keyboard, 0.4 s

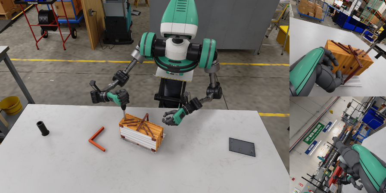R -77 683 773, 90 -23 38, 36 -11 -93, 0, tips 67 95 79, 21 33 70, 5 30 60, -11 28 57, -27 36 68. L 100 912 768, -86 46 23, 28 5 96, 4, tips 18 -33 107, 18 -61 108, 6 -43 74, -10 -40 66, -21 -38 59. Base. Camera 1053, -1 69 73, 100 1 0

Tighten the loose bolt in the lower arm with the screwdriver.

R> d1 f6 L> x1
